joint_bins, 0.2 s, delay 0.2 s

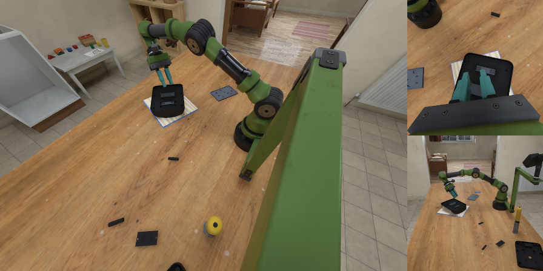R joints -5 55 -24 51 -93 -145 -107, 461 6 151, -50 28 -82, 48 88 1, 25. Camera 16 436 537, 29 -51 -81, -87 -49 0

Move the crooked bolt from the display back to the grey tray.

119 137 119 114 113 134 107 67
